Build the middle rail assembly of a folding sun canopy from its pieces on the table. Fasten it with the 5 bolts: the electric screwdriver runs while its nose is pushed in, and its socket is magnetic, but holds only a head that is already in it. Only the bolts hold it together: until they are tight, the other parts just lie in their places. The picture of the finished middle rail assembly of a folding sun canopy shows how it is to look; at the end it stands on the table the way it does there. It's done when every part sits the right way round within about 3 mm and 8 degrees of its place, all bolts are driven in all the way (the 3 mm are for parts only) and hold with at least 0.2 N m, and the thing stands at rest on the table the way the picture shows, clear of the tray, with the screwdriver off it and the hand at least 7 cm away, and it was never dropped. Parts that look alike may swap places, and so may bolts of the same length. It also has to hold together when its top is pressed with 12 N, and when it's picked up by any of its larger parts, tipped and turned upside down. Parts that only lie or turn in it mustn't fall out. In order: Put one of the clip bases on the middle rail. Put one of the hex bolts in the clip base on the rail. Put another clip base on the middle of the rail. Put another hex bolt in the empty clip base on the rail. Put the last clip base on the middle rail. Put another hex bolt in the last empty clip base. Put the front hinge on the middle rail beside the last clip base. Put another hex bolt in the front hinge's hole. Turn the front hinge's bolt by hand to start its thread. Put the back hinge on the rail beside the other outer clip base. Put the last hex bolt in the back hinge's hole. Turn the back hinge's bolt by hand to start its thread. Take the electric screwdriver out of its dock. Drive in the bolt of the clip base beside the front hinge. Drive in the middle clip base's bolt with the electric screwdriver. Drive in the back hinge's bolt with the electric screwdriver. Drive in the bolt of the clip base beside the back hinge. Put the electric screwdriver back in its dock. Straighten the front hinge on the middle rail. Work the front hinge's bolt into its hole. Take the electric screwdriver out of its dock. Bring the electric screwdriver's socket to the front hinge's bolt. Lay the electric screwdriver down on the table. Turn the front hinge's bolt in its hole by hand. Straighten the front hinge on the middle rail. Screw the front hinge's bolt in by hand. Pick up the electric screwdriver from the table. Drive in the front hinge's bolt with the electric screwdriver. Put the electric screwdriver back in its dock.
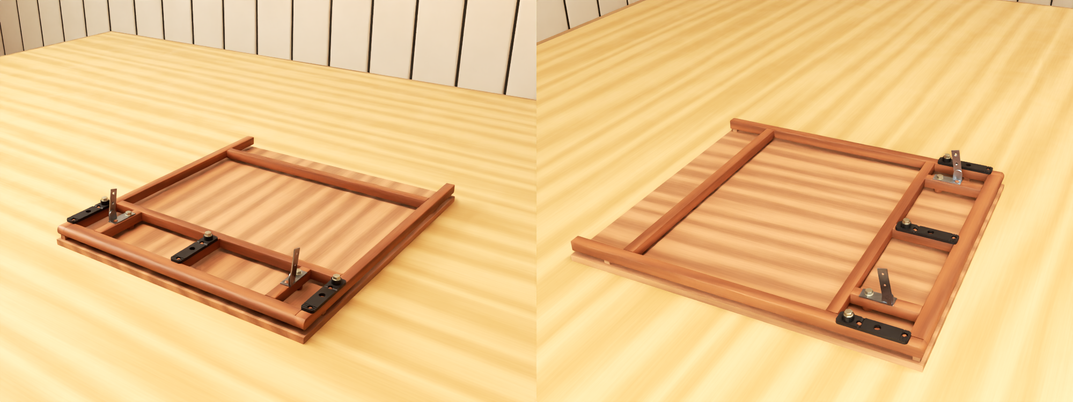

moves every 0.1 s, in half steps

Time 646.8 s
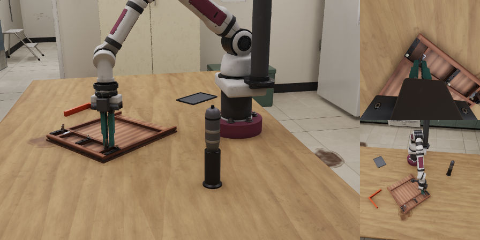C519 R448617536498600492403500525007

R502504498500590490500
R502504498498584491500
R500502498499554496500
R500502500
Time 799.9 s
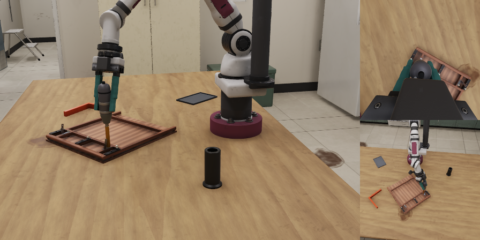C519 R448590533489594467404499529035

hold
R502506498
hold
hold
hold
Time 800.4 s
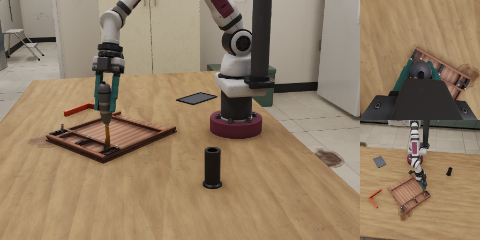C519 R448590533489594467404499529035

R500506500
hold
hold
hold
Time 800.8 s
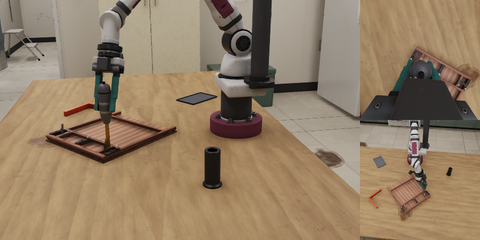C519 R448590533489594467404499529035

hold
hold
hold
hold
hold
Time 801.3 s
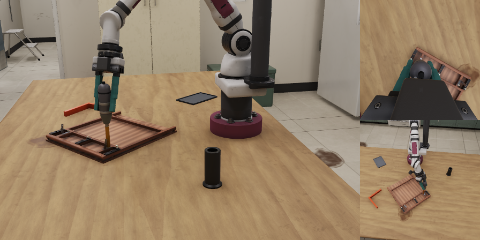C519 R448590533489594467404499529035

hold
hold
hold
hold
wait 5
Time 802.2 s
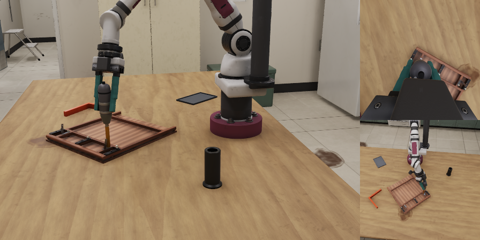C519 R448590533489594467404499529035

hold
hold
R500504500
R498500502
R495498503499500496500
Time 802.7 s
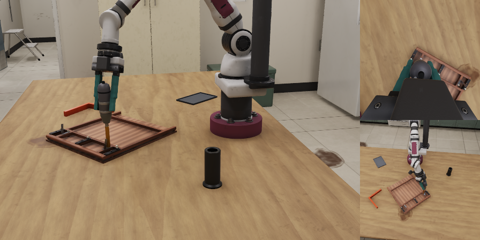C519 R447589533490594467404500528035

R491500504497500493500
R487502505498502491500
R483504504497502487500
R480504506497502487500
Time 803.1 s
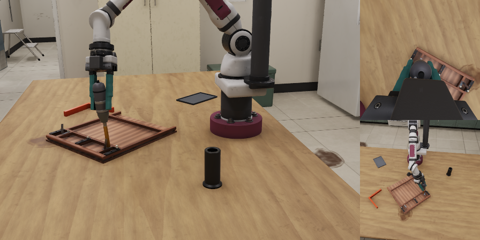C519 R445589534499593464405510528035

R481504504497502487500
R483506504497502487500
R482506506496500489500
R480506506496500489500
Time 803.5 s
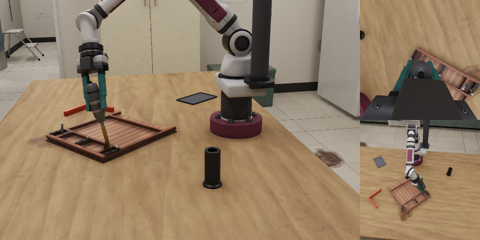C519 R441589534510592461406522527035

R480506506497502487500
R483508504497502487500
R483508504496502489500
R483508504496502489500
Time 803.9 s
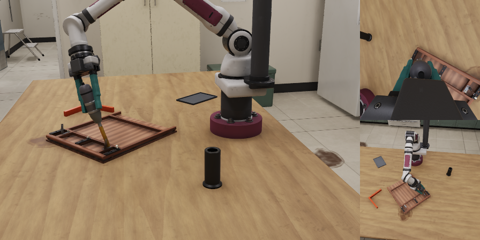C519 R438590535520589458410534527035

R485506505496502489500
R489506504496500491500
R493504503497500495500
R498500502
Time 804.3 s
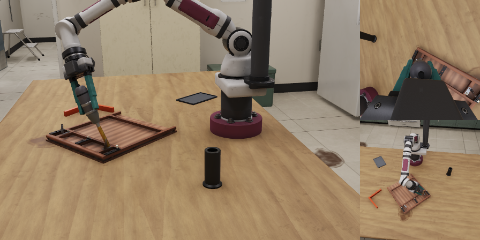C519 R436591536526586456412540526035

R500490500
R500482498
hold
hold
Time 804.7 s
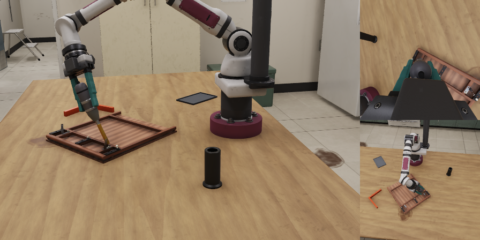C519 R436589536525586456412539526035

R500498500
hold
hold
hold
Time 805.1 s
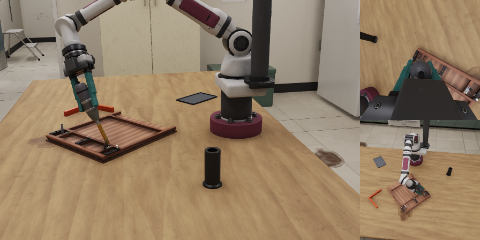C519 R436589536525586456412539526035

R500498500500500498500
hold
hold
hold
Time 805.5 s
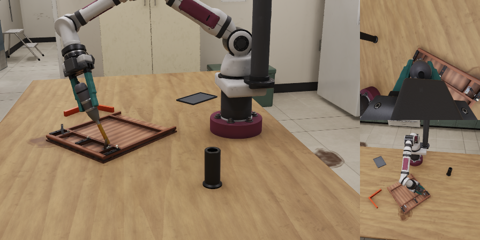C519 R436589536526586456412540526035

hold
hold
hold
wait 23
R500496500500502500500
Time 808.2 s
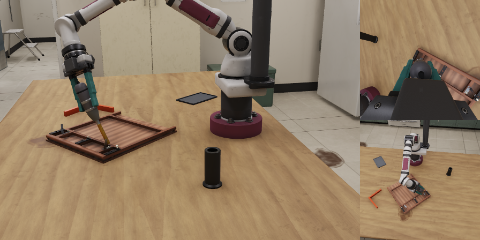C519 R436589536526586456412540526035

R500492500502502500500
R502488500510508500500
R506484499519516498500
R513482497527526498500
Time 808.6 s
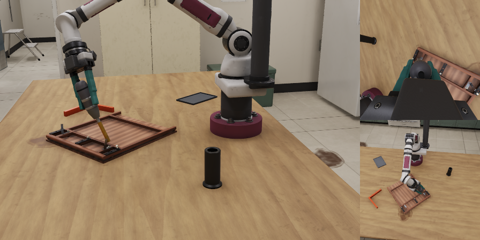C519 R437587536523589461414538535035

R518482492535534500500
R523482491538542505500
R525480491539548509500
R527480490535550516500
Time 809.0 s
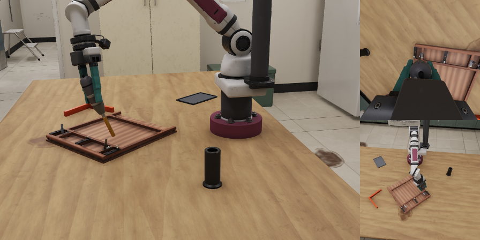C519 R441583534511597480428522566035

R529482490530552521500
R531484489521554525500
R531482489510554529500
R532484487501550531500
